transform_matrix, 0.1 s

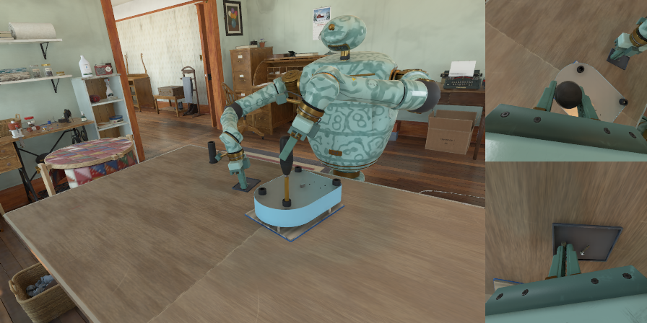R 507 -243 17, -7 16 -99, -91 -41 0, 5. L 653 47 257, 18 -46 -87, -93 -36 0, 37. Base. Camera 1301 439 535, -71 -61 -37, -63 78 -8
right matrix: 0.406 -0.911 -0.071 0.507 -0.897 -0.412 0.157 -0.243 -0.172 0.000 -0.985 0.017; gripper: 0.005
left matrix: 0.312 -0.933 0.179 0.653 -0.814 -0.359 -0.456 0.047 0.490 -0.004 -0.872 0.257; gripper: 0.037
base: 0.000 0.000 0.000

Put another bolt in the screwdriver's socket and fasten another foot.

right matrix: 0.406 -0.911 -0.072 0.508 -0.897 -0.412 0.158 -0.243 -0.174 0.001 -0.985 0.015; gripper: 0.000
left matrix: 0.321 -0.930 0.179 0.653 -0.815 -0.367 -0.448 0.046 0.482 -0.002 -0.876 0.251; gripper: 0.027
